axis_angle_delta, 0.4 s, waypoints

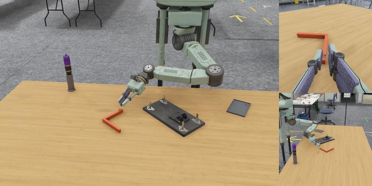R 669 -324 54, 76 -52 -40, -57 -82 -1, 13. Base. Camera 1839 -107 788, -86 -9 -50, -10 99 -1

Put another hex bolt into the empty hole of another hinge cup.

position: 0.4 -0.2 -1.5; rotation: -0.63 -0.77 0.08 8.3
base: 0.0 0.0 0.0
